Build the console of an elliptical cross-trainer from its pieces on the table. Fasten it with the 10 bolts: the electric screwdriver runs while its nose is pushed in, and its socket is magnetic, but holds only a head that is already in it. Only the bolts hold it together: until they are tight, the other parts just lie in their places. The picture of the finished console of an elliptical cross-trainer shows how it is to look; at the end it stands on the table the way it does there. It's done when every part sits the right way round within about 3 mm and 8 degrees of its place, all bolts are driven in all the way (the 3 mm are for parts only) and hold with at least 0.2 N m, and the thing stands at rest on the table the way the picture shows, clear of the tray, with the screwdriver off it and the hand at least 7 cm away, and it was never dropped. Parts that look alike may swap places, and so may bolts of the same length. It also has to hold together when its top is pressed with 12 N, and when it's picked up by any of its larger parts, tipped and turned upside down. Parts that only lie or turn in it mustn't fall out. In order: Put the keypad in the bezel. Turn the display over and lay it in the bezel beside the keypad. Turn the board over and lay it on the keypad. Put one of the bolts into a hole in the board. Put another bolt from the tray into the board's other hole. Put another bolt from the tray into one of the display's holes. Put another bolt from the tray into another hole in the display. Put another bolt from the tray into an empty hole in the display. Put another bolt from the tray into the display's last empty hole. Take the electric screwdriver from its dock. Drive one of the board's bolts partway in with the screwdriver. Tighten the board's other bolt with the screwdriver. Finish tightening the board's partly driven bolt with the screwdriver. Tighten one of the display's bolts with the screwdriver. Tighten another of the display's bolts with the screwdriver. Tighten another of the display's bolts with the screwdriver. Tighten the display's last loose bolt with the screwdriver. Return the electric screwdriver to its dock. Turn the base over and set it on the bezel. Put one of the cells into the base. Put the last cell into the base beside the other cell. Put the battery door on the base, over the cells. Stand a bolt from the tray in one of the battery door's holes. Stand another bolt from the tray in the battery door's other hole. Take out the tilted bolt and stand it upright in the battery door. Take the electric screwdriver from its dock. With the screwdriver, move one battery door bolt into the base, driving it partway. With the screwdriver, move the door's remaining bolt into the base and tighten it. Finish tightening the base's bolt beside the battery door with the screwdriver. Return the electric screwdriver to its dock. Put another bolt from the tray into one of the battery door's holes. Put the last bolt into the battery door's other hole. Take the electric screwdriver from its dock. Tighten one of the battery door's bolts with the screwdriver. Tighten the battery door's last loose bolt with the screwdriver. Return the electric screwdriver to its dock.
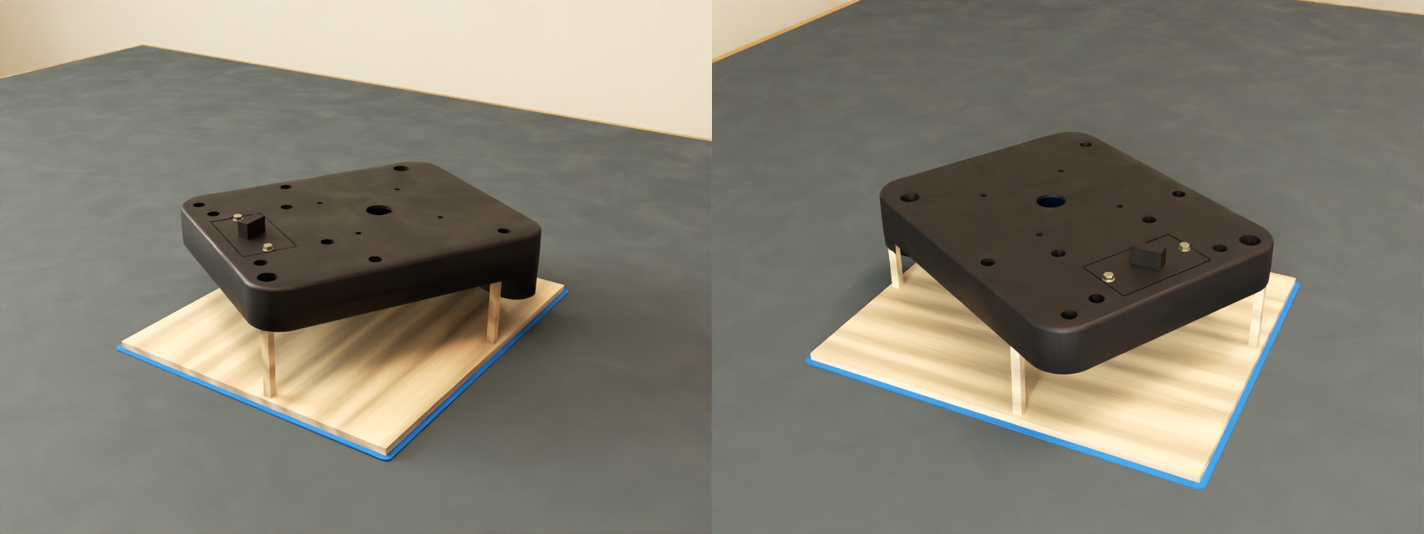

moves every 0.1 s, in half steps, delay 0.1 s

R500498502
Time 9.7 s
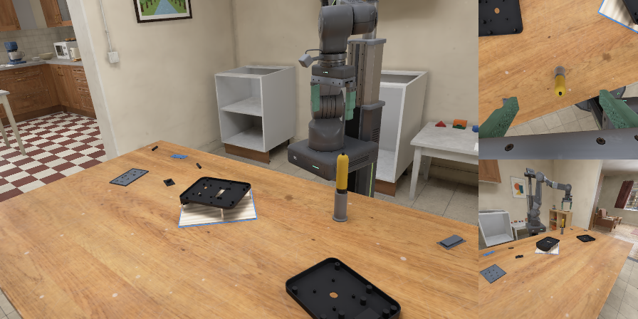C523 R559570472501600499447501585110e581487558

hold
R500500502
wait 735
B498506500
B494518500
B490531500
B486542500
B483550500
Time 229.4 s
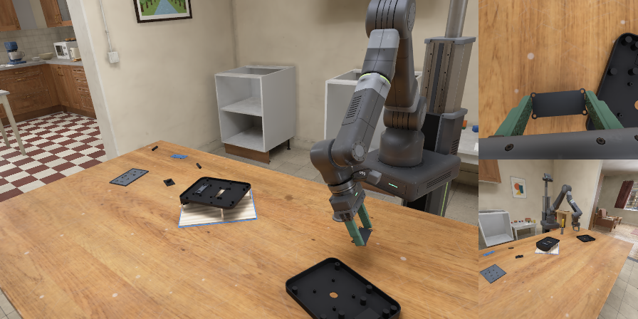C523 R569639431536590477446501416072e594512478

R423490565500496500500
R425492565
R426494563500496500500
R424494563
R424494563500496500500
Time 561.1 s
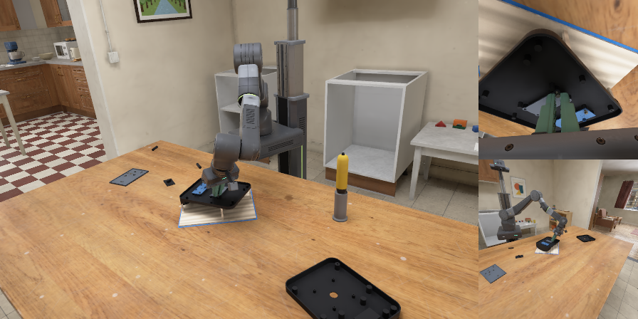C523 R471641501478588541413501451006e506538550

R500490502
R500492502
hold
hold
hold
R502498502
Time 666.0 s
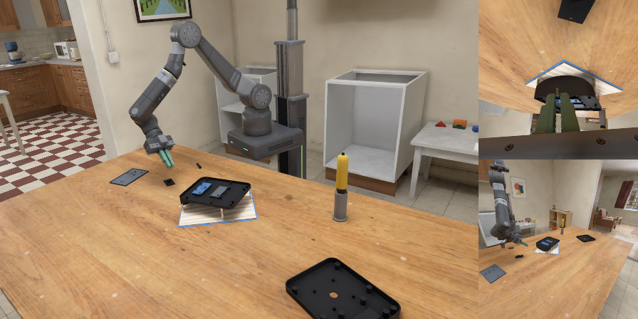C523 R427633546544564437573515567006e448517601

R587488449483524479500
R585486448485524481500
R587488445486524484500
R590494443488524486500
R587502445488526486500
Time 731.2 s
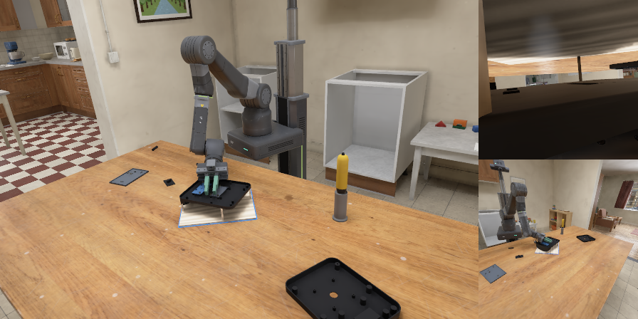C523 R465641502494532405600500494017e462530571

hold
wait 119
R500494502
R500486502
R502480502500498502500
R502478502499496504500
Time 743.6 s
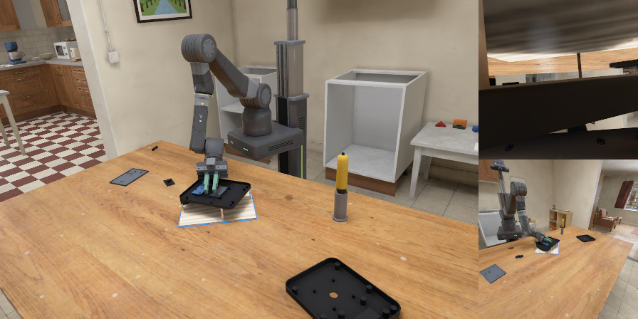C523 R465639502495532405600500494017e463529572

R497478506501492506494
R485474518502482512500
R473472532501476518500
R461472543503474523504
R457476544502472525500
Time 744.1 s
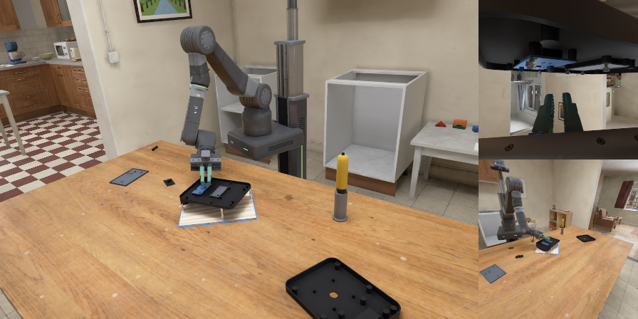C523 R461633507505533406599512509011e462522579

R459482542502472525500
R459488540505472523500
R455488544505472523500
R452492549504472525500
R449500553504472525500
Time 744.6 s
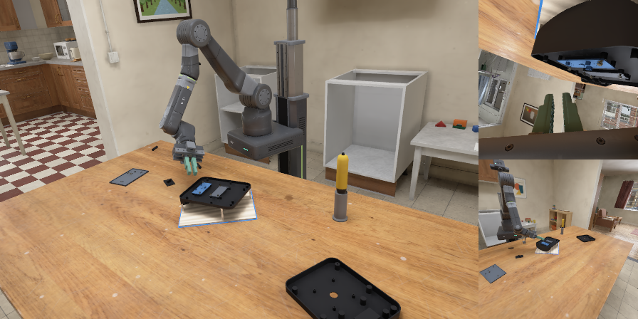C523 R448628519522539411587533536011e457516591

R449508555504474525500
R452510549504474525500
R455508546506474525500
R455508546506474525500
R454506548506472525500
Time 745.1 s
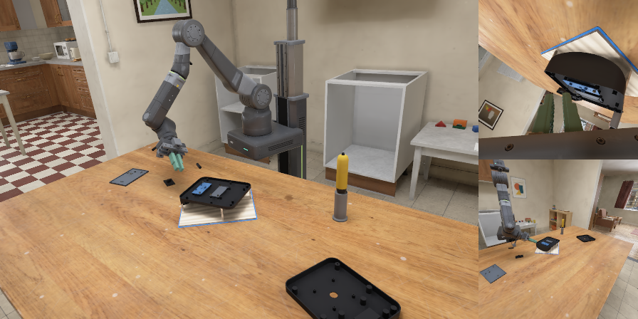C523 R434630533533550420565550558011e451516599

R454506548506474525500
R457506546506474525500
R454504548508474526500
R454504548508474526500
R454504548508474526500
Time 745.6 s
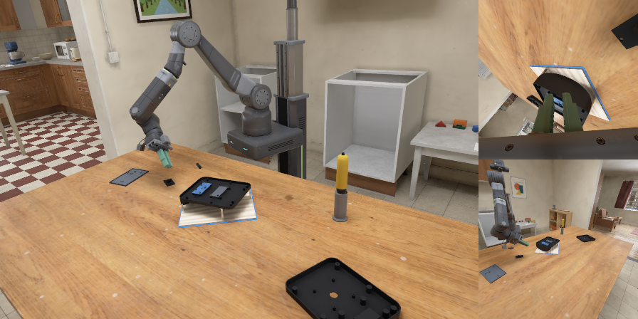C523 R421632546539563433534558574011e448517603

R453504545508474526500
R451506543510474526500
R453508543510474524500
R457508546510474524500
R457510546510474524500
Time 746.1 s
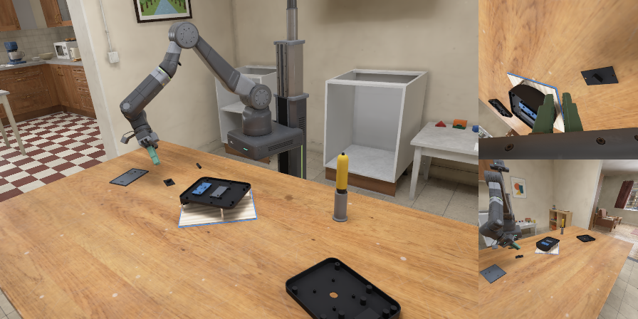C523 R407634559537577448500555583011e445518606

R458508546512474524500
R457508546512476524500
R452510551512476524500
R447514555514476524500
R449516553516476525500
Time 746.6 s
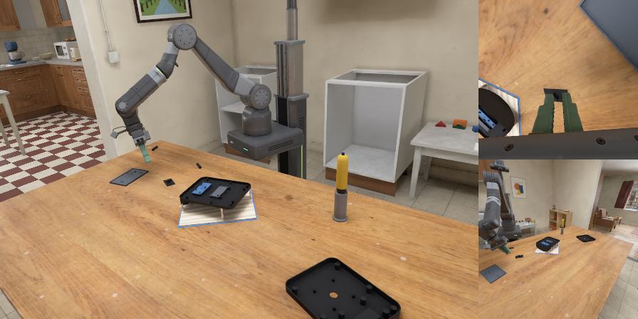C523 R394637572528590466468542585011e443519607

R454516548516474525500
R459518542517474523500
R462522539517476523500
R467526533517476523500
R473526528517478521500
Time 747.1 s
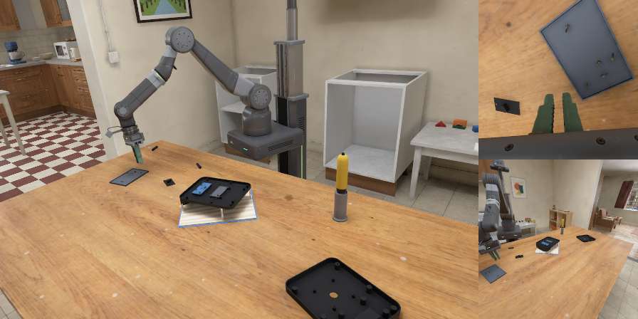C523 R381643585513598486441519578011e440521607

R478524523515482519500
R481522519512486514500
R488514514509490509500
R495508509505494505500
hold
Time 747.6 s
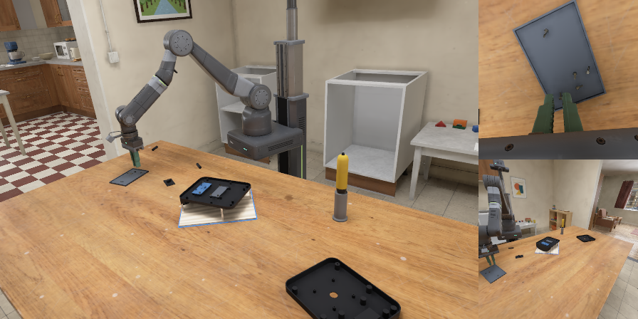C523 R376649590501600498429502570011e439524604

hold
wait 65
R504502503
R513518510
R520532515500502500500
R516534515
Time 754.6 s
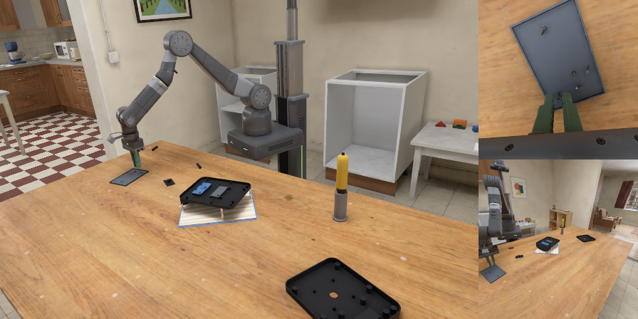C523 R377651591501600499428502570011e439525604

R509530509500502502500
R503524505
R502516500
R502508500
hold
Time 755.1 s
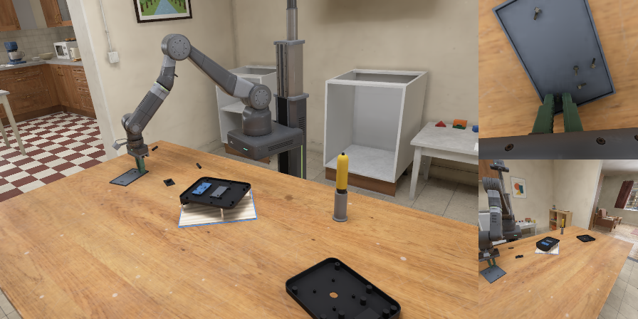C523 R379659593500600499429501571011e436528604

R502504500500500500497
hold
hold
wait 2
R502504500500500500497
hold
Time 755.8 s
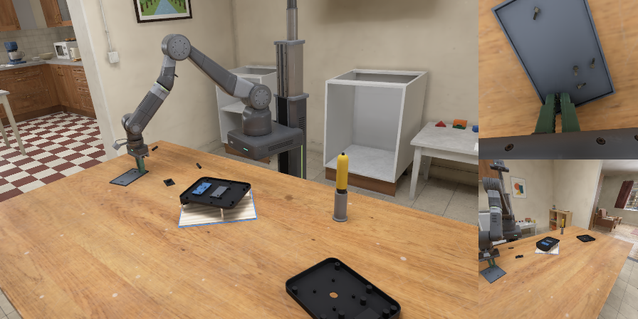C523 R379659593500600499430501571007e436528604

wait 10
R502500498
R498492498
R494486497
R490492497
R491502495
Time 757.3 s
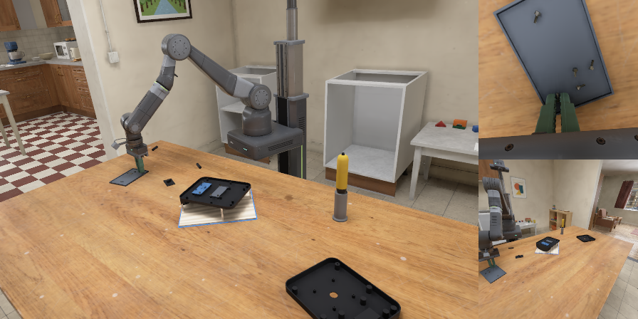C523 R378657593500600499430501571006e436528604

R494508497
R500508500500500500505
hold
hold
hold
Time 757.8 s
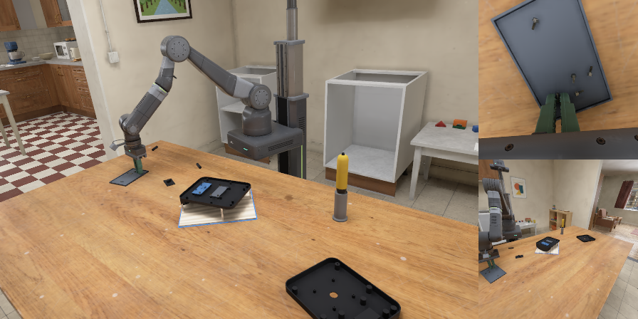C523 R376659592500600499430501571009e435529603

hold
hold
hold
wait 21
R503498505495500503500
R507496507491498509500
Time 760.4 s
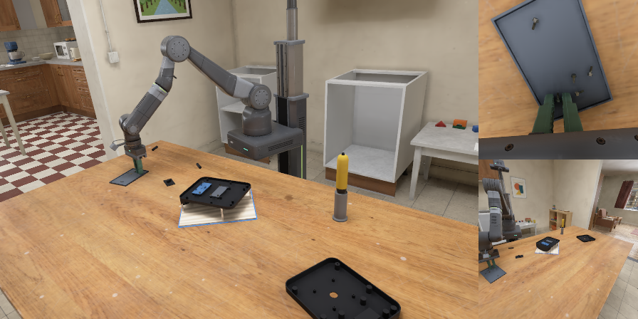C523 R376659592500600499429501571011e435529603

R509496507493498509500
R505500505495500505500
R502502502495500503500
hold
hold
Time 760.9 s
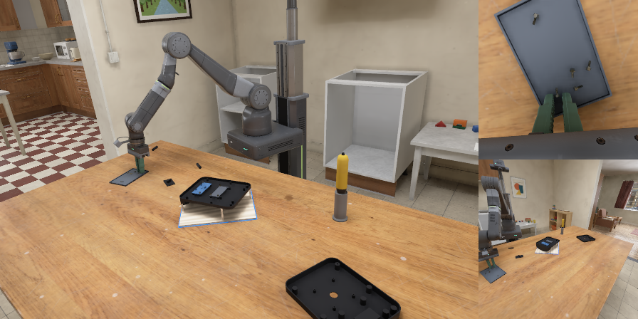C523 R377658594494600492429501570011e437526606

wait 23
R504502501502500500497
hold
hold
hold
R502502502500500500497
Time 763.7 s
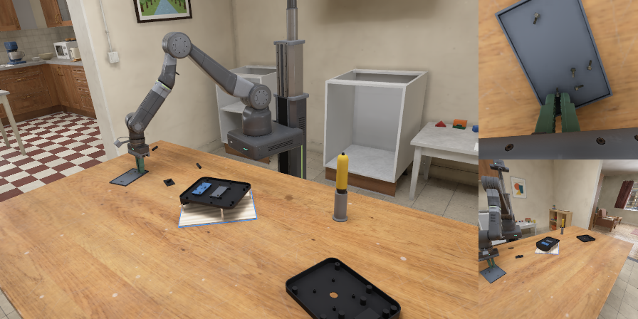C523 R378658593494600493429501570007e437526605

hold
hold
hold
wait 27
R502496502
R502488502
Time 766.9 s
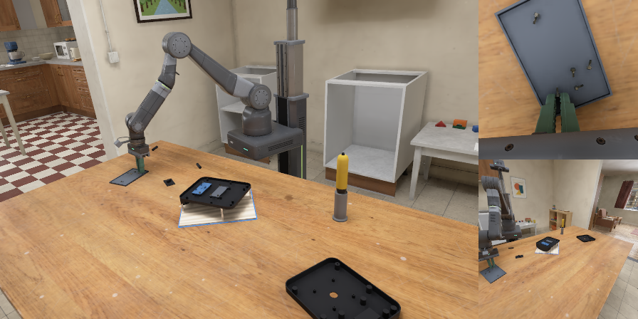C523 R378658594494600493429501570006e437526605

R500480500
R500476498500498498500
R507476495505490497500
R516476490511480494500
R529468480515474492500
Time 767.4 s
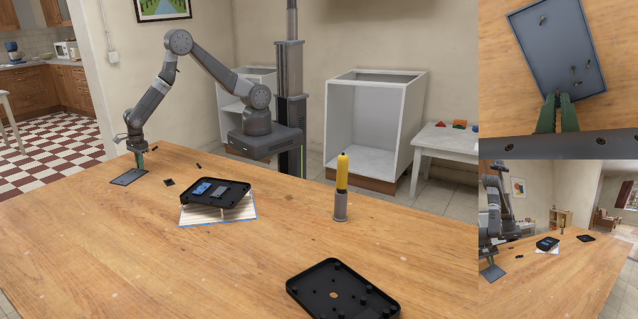C523 R379653593497600495425501566006e439524606

R542456466515472492500
R547454461515470492500
R542464466517470493500
R543474468519470493500
R550478465519470495500
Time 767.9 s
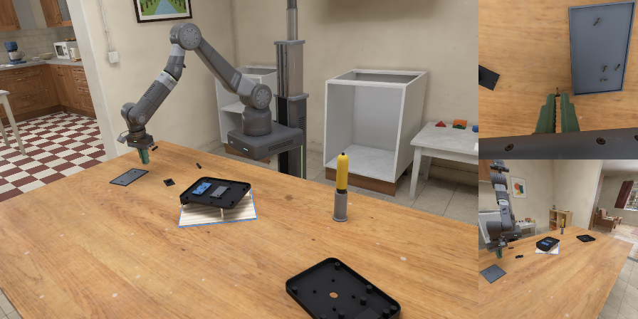C523 R389643584503599511410498543006e448519599

R558480462519470495500
R563484461519470495500
R563486457519470497500
R564488453521472497500
R564490455521472497500
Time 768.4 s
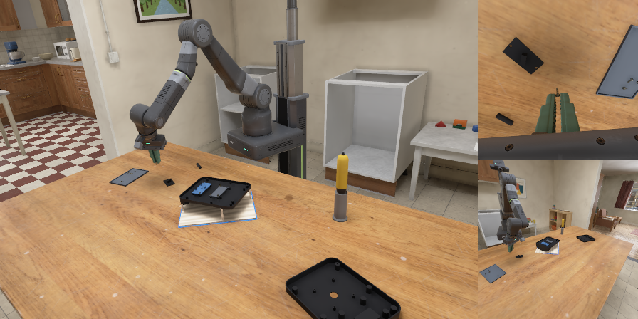C523 R406638573501595530401496514006e459516589

R561494457520470499500
R559492457520470501500
R555492456520472501500
R555490458520472501500
R556490462520472503500
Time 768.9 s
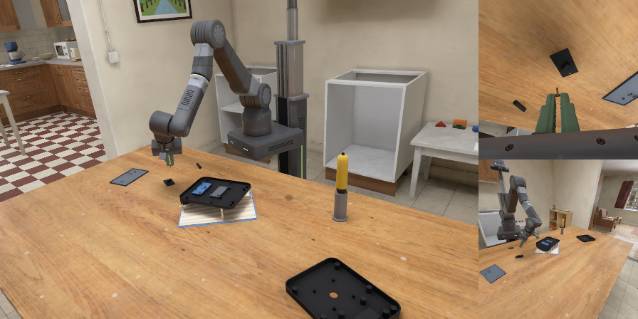C523 R422636560489587548401496485006e472518576

R556490462519472505500
R557490458519472505500
R557490456519470505500
R561492459521470507500
R561490459521472509500
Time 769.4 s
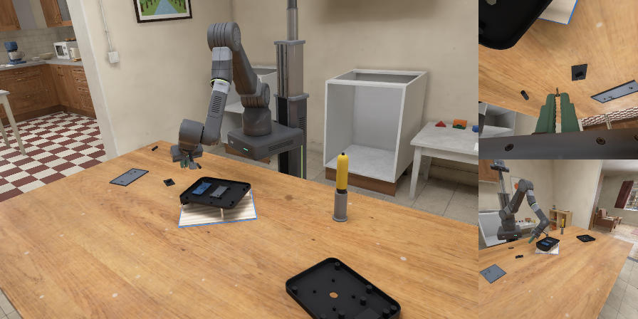C523 R438634548470576558410497457006e487521566

R561486457519472511500
R559488457517472511500
R560492453517472511500
R564494449518472513500
R570492452518474513500
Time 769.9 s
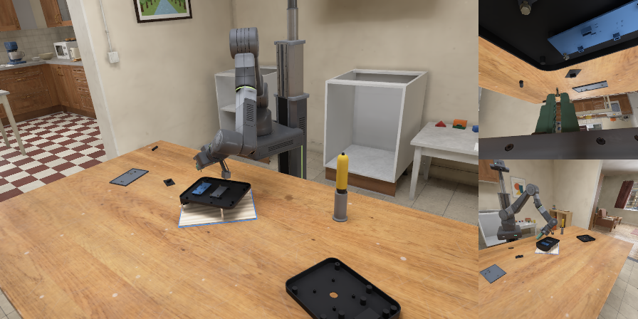C523 R455631535446560559425498433006e504526558

R568494454516474515500
R561500457514472516500
R553508460514472516500
R546514465512474516500
R539522470510476516500
